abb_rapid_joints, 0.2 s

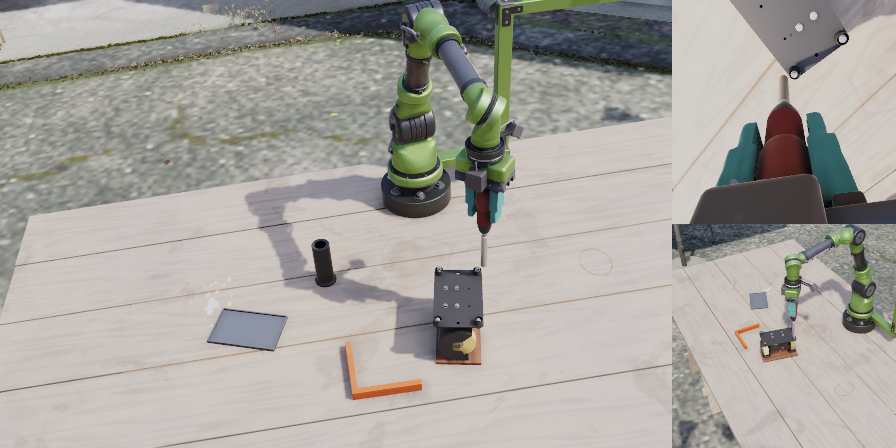R joints -9 14 -1 85 -29 97 19, 411 59 270, 1 0 -100, -65 -76 -1, 35. Camera 1516 -245 1210, -77 2 -64, 11 99 -11
MoveAbsJ [-9.0,14.2,-1.2,84.9,-29.0,96.6,19.0], vmax, fine, tool0;
g_MoveTo 34.5;

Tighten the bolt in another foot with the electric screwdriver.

MoveAbsJ [-9.1,14.0,-1.2,85.0,-29.1,97.0,18.8], vmax, fine, tool0;
g_MoveTo 0.2;
